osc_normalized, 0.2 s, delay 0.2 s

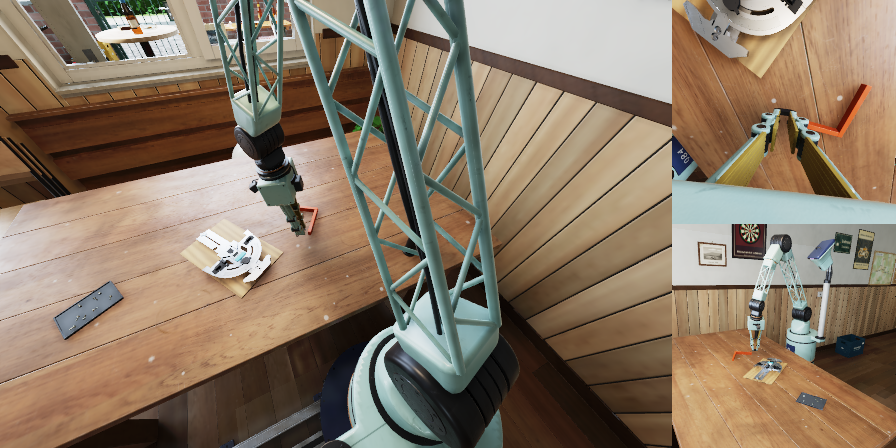R 561 76 837, -6 -14 -99, 90 -43 1, 17. Base. Head -25 49. Camera 50 177 1438, 59 -28 -76, -43 -90 0

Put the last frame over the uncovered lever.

[0.073, 0.267, 0.009, -0.013, -0.020, 0.367, 1.00, 0.000, 0.000, 0.000, 0.000, 0.000]
